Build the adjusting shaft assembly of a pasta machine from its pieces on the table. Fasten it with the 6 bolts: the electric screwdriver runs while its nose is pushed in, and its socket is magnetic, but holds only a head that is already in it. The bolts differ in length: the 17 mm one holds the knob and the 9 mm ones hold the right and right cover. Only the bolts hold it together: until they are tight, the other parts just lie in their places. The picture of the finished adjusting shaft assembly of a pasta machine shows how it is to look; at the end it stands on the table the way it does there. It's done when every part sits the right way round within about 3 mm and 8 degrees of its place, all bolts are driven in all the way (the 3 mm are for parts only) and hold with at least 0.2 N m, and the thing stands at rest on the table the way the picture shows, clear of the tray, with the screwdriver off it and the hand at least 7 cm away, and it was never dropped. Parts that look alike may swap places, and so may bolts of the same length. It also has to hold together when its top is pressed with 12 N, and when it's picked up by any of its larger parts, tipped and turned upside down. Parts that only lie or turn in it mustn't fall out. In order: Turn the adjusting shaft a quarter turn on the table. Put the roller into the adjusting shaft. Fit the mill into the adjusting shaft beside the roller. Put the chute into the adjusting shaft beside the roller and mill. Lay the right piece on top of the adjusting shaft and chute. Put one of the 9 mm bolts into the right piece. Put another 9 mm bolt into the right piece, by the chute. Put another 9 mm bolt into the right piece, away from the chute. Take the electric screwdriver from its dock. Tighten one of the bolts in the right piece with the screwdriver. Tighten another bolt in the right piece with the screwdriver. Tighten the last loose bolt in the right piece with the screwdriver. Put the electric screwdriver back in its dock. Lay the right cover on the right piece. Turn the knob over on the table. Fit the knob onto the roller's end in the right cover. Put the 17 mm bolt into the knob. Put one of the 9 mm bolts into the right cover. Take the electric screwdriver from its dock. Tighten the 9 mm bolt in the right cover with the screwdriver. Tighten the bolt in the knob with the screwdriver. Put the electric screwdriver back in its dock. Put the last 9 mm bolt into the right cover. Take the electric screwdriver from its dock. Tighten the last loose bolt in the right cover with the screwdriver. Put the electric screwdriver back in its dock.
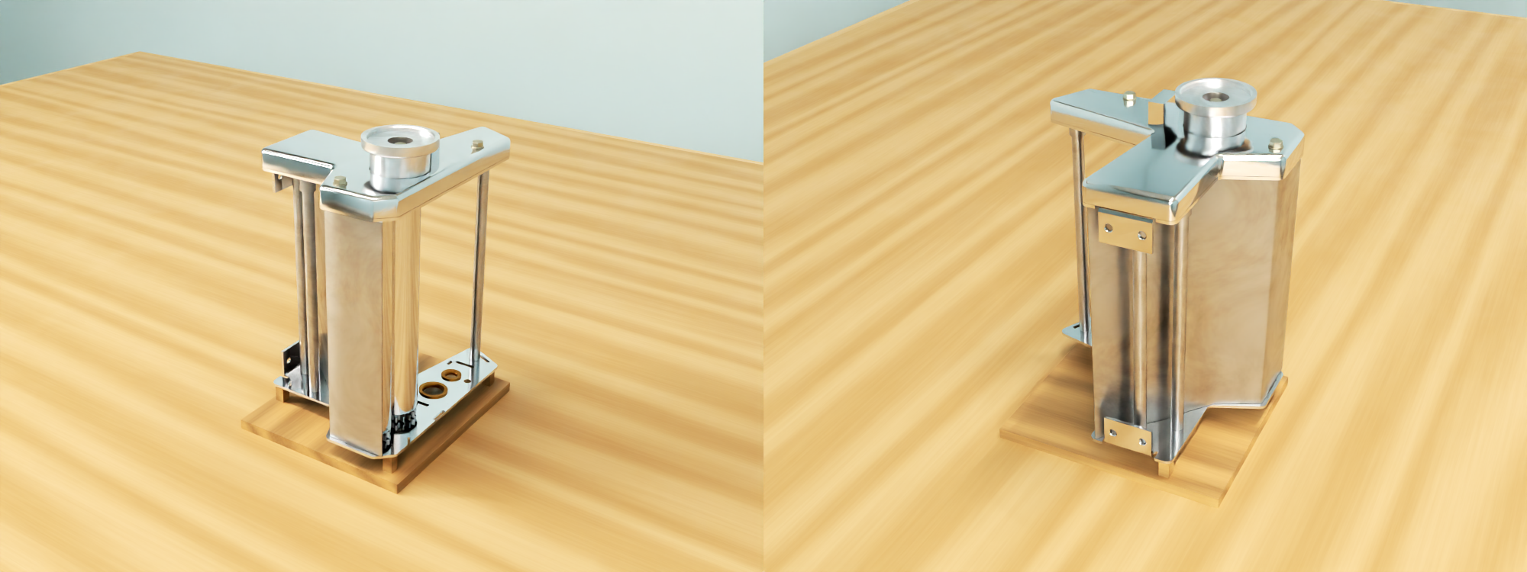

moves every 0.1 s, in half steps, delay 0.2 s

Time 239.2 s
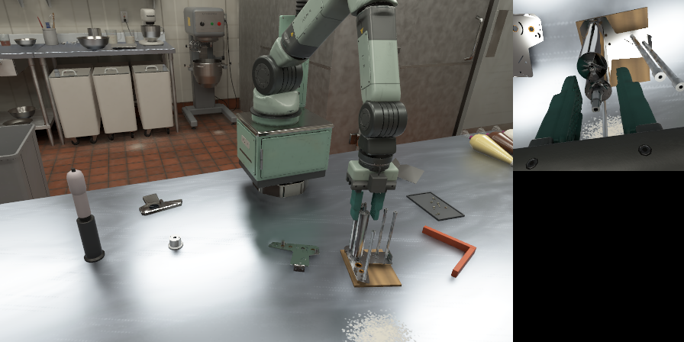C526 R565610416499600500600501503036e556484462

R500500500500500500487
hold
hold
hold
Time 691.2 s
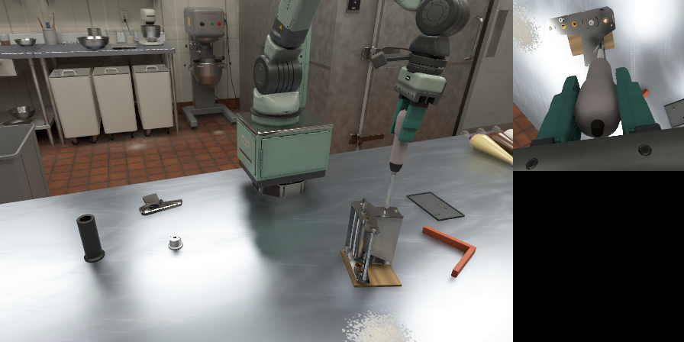C526 R578561419487599500497500600034e539468477

R498508501
hold
hold
hold
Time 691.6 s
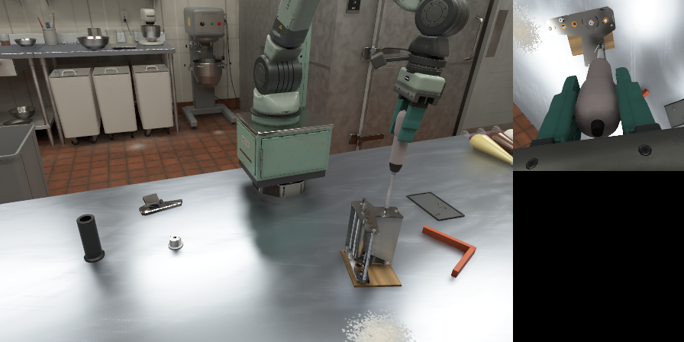C526 R578562419487599500497500600034e539468477

hold
hold
R500508500
hold
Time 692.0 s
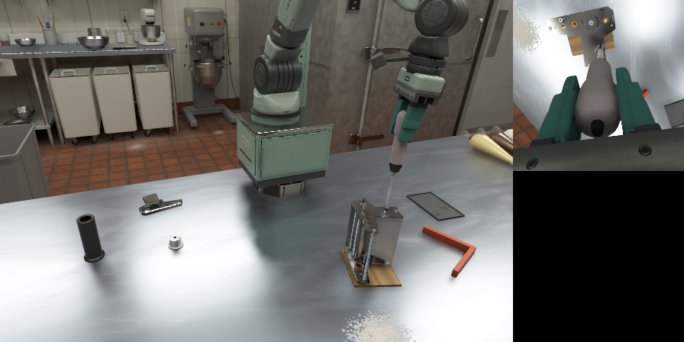C526 R578562419487599500497500600034e539468477

hold
hold
hold
hold
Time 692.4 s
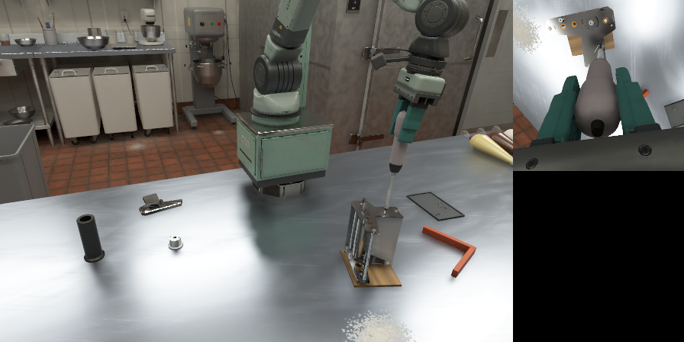C526 R578562419487599500497500600034e539468476

R498508501
hold
hold
hold
